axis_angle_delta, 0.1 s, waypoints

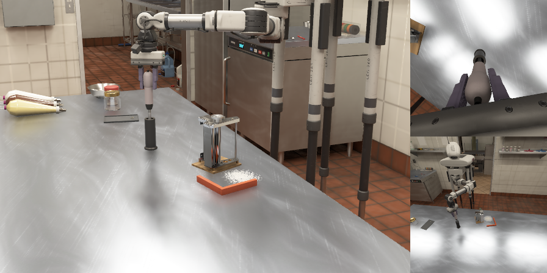R 785 134 233, 4 8 -100, 87 -50 0, 35. Base. Camera 1280 1997 648, -34 -89 -30, -93 36 -1

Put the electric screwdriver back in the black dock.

position: 0.0 0.0 -2.3; rotation: -0.93 -0.36 0.04 0.7; gripper: 2.5
base: 0.1 0.0 0.0
